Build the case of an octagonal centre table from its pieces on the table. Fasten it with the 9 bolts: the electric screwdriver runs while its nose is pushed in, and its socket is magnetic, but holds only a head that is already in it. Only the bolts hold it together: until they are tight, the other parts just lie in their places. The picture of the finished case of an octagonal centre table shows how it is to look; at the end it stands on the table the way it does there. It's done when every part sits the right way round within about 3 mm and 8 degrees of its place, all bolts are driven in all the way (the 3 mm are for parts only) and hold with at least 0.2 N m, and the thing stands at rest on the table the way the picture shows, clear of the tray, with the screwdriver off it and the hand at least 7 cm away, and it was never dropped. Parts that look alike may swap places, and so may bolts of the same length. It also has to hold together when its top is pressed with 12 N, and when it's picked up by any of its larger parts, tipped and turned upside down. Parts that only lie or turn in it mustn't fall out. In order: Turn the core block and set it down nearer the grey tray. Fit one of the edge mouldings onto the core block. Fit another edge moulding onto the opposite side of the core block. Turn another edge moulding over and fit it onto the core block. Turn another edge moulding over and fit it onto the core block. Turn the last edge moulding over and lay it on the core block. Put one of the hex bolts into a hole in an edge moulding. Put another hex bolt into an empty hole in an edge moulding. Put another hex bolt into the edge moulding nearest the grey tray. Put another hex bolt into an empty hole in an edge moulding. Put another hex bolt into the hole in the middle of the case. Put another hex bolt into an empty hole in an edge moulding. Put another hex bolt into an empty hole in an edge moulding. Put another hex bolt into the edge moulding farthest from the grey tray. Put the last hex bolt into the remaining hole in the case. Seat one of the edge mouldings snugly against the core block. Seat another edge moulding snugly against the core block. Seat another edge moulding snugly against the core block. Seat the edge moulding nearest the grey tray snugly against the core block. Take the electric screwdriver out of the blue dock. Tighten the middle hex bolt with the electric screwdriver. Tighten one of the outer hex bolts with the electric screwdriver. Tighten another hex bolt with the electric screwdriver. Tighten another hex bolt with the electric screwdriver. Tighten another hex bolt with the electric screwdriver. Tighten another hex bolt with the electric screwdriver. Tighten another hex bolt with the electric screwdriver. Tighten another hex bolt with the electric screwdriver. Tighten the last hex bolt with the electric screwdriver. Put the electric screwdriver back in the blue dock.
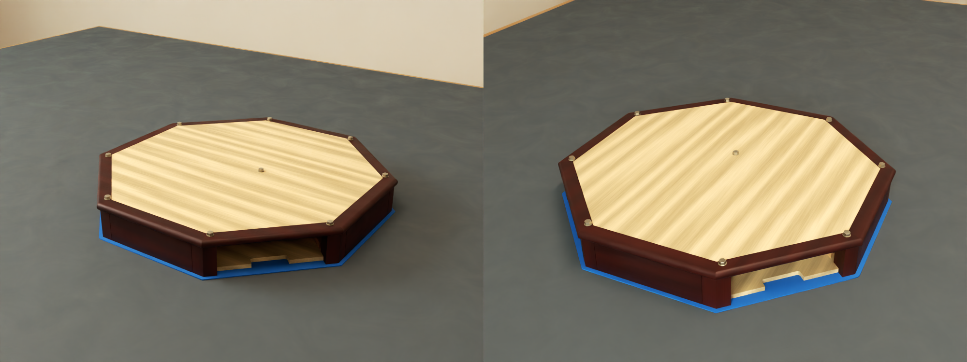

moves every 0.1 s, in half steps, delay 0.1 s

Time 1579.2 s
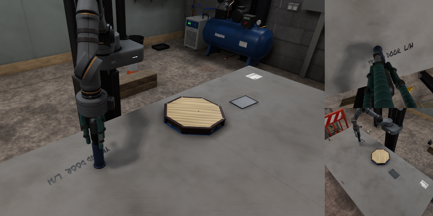C531 R445648429498600504460503409049e442532467

hold
hold
R498498500500500500503
R500482500
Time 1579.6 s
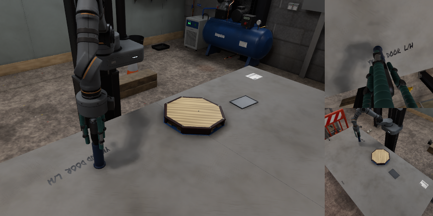C531 R445648429498600504460503409056e442532467

R500456500
R500434500
R498422500500500500503
R500418500
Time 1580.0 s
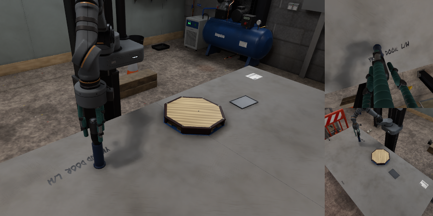C531 R445637429498600504460503409058e441527471

R502418500
R502420500
R502420498
R502432498
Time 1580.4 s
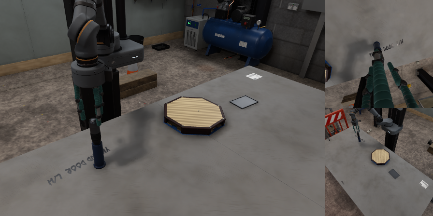C531 R446619428498600503459503409060e440520478

R500450500502500500505
R500472502
hold
R500500500500500502497
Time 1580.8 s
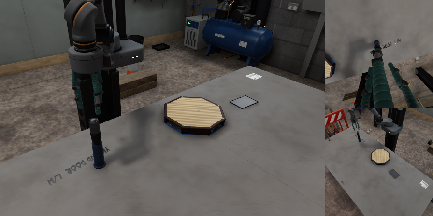C531 R446609429499600504459503409065e440518482

hold
hold
hold
hold
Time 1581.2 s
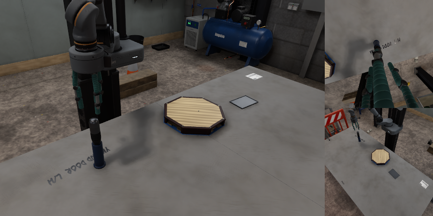C531 R446609429498600504459503409062e440518482

hold
hold
hold
hold
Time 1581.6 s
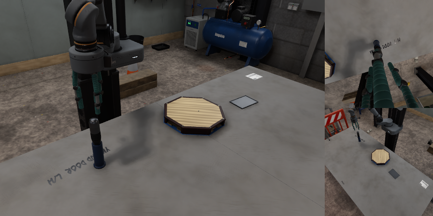C531 R446609429498600504459503409062e440518482

hold
hold
hold
hold
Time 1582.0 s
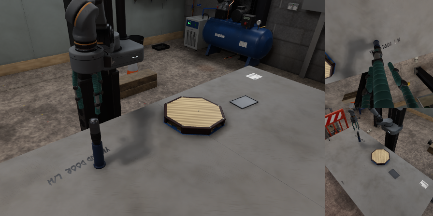C531 R446609429498600504459503409062e440518482

done
